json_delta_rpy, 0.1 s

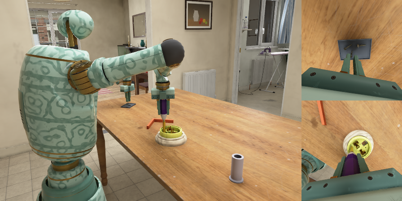R 462 -177 144, 1 0 -100, 82 -57 1, 32. L 559 472 52, 0 0 -100, 93 37 0, 11. Base. Camera -106 -1048 486, 48 84 -26, 86 -50 -4

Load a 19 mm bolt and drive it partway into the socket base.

{"right": {"position": {"x": 0.7, "y": 0.7, "z": 1.2}, "grip": 0.20}}
